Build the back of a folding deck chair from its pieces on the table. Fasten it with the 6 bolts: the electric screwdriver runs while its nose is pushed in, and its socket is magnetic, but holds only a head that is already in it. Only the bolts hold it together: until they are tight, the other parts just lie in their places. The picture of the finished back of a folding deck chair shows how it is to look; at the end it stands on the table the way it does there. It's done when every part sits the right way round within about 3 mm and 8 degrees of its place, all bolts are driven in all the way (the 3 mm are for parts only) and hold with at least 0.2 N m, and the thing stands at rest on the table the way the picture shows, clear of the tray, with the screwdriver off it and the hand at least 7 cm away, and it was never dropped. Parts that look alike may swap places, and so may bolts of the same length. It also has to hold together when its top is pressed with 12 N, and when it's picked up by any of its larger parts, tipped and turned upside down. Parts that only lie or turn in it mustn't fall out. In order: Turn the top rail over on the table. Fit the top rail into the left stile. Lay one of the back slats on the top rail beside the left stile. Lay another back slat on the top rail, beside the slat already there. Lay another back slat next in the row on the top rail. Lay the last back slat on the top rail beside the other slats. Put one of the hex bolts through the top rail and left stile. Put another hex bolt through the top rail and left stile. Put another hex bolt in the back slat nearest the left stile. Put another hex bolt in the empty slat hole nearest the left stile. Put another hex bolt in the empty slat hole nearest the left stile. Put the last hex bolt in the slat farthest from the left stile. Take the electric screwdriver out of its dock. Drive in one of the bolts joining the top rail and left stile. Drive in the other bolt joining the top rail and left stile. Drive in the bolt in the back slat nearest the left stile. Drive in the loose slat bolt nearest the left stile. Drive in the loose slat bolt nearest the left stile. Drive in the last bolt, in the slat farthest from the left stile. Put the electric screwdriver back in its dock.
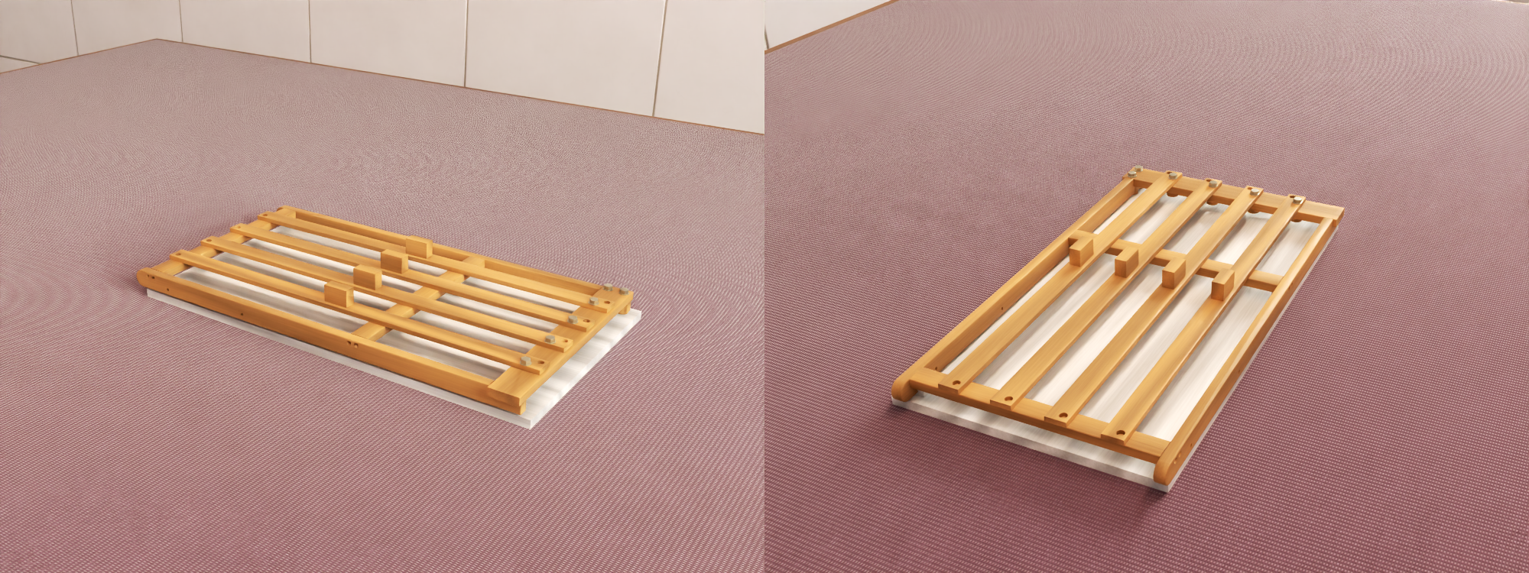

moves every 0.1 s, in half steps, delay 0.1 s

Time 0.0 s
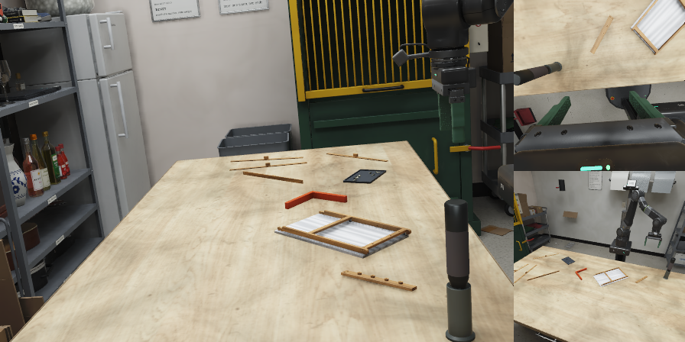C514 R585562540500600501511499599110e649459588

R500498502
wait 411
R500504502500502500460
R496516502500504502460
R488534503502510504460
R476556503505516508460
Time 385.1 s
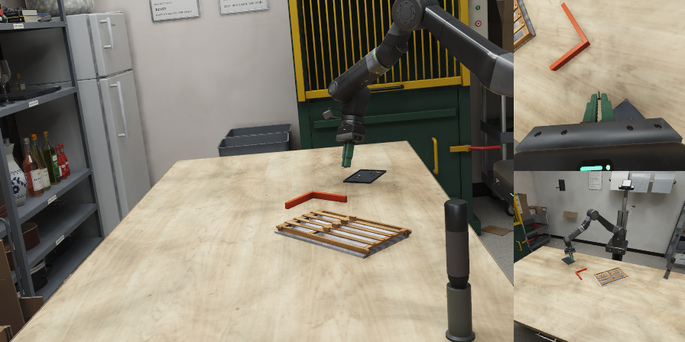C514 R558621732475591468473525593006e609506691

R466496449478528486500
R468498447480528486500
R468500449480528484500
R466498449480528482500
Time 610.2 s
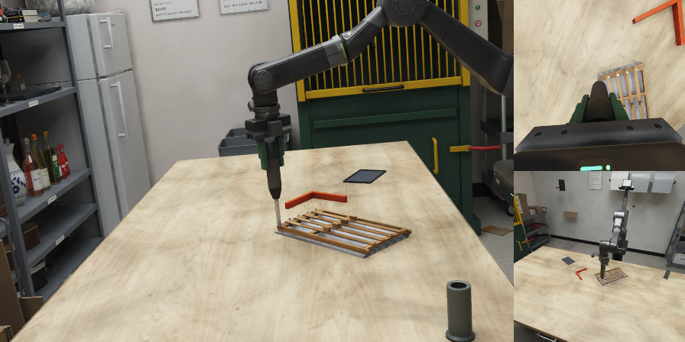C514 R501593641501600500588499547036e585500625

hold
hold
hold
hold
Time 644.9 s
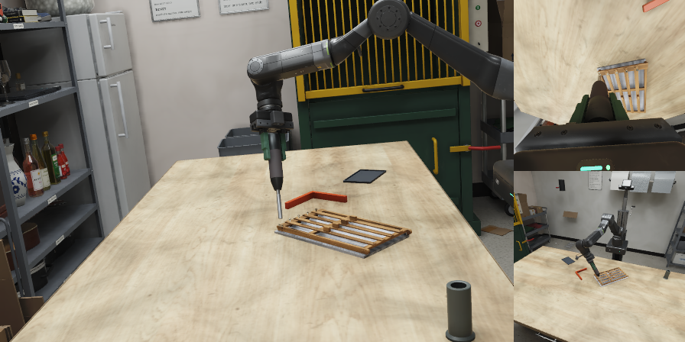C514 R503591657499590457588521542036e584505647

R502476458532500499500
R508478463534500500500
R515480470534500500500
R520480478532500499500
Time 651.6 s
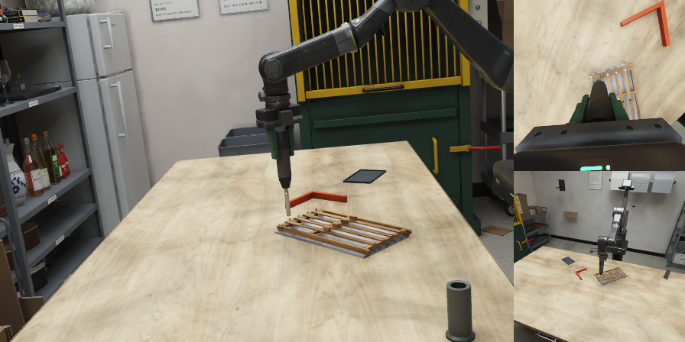C514 R508588645500600499589500546036e591492627

hold
hold
hold
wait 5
R502500500
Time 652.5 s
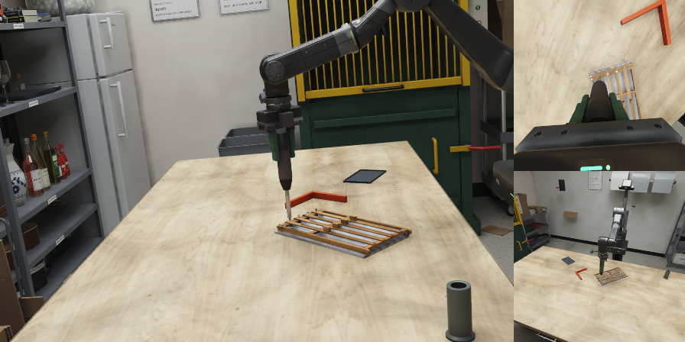C514 R508589645500600499589500546036e591492627

R502504500
R502506500
R502506500
hold
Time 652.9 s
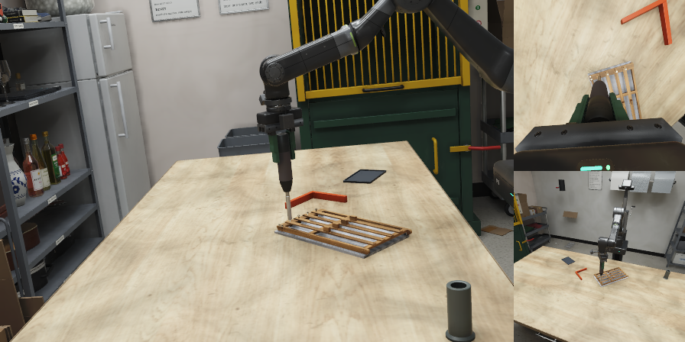C514 R508590645501600499589500546036e590492627

R502504500
hold
hold
hold
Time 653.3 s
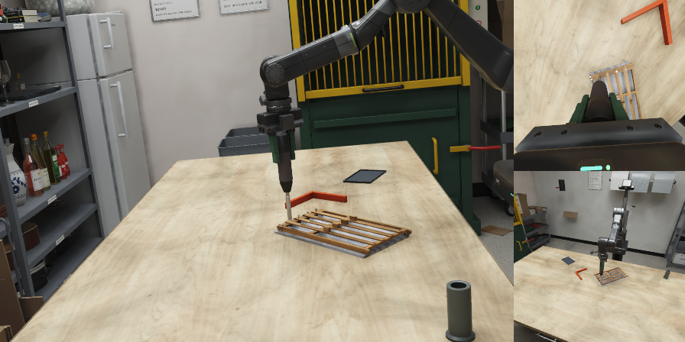C514 R508590645501600499589500546036e590492627

hold
R502506500
hold
R502506500
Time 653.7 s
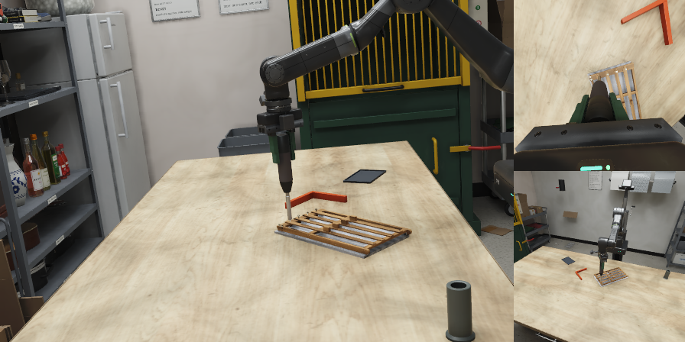C514 R508590645501600499589500546036e590493627

R502506500
R502508500
hold
hold
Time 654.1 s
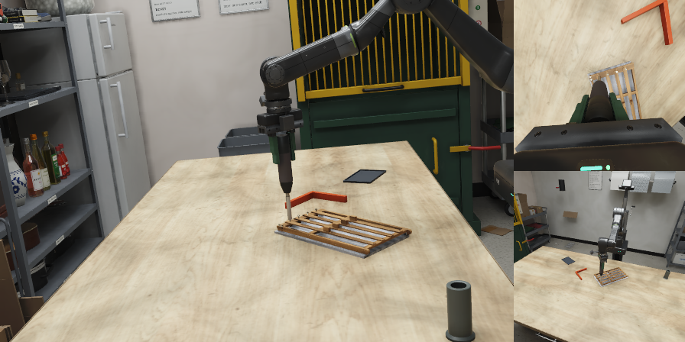C514 R508591645501600499589500546036e590493627

hold
R502508500
hold
hold
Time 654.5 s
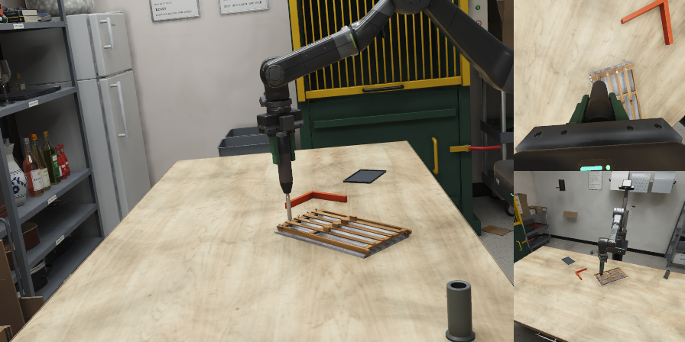C514 R508591645501600499589500546036e590493627

R502508500
hold
hold
hold
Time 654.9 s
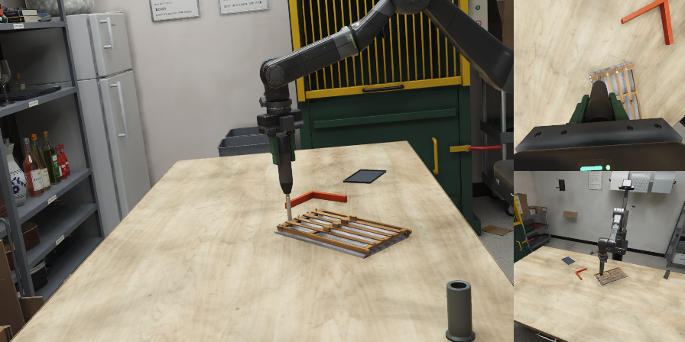C514 R508591645501600499589500546036e590493627

R502508500
hold
hold
R502508500
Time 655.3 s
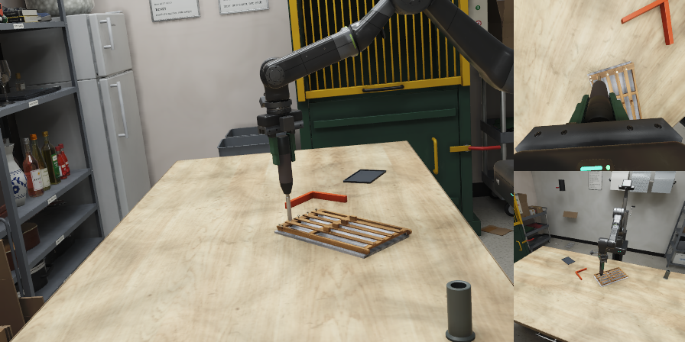C514 R508591645501600499589500546036e590493627

hold
hold
R502508500
hold
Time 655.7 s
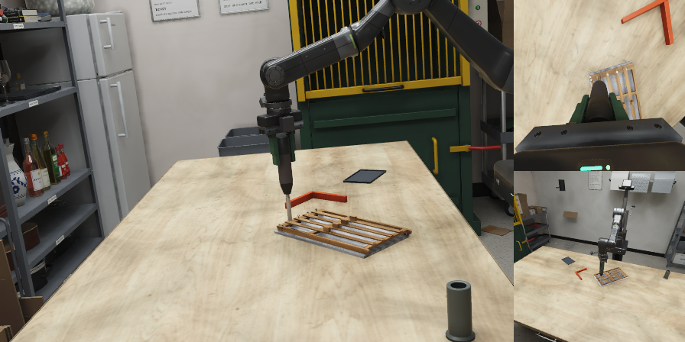C514 R508591645501600499589500546036e590493627

hold
R502508500
hold
hold
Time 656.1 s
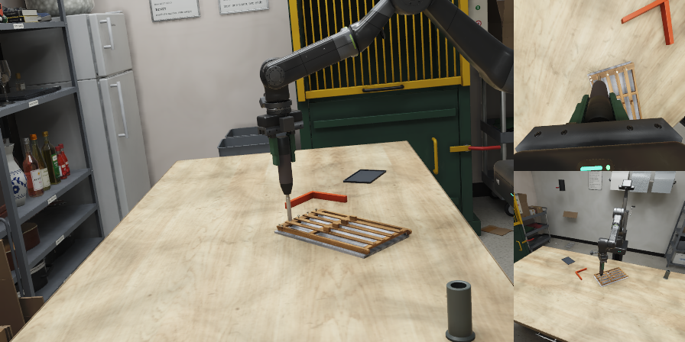C514 R508592645501600499589500546036e590493627

R502508500
hold
R502508500
hold
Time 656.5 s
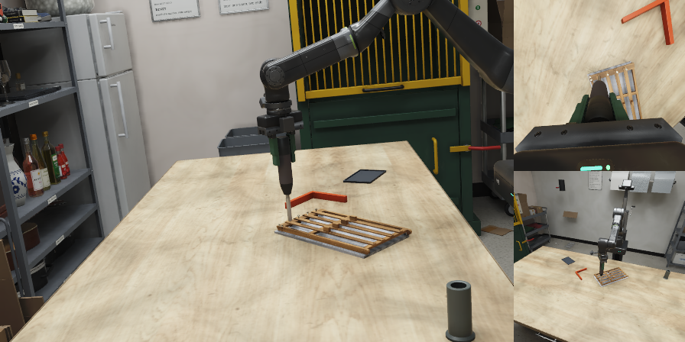C514 R508592645501600499589500546036e590493627

R502508500
hold
R502508500
hold
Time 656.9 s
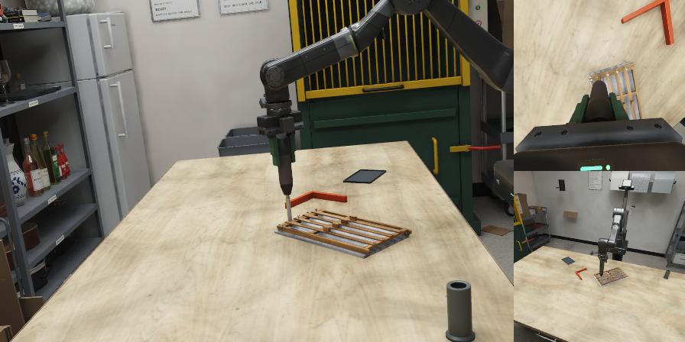C514 R508592645501600499589500546036e590493627

R502508500
hold
R502508500
hold
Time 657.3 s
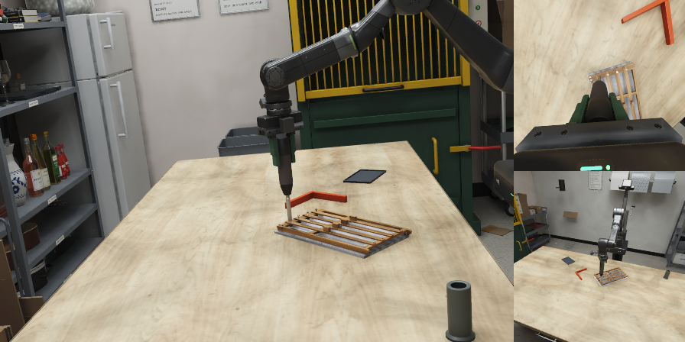C514 R508592645501600499589500546036e589493627

R502510500
R502508500
hold
hold
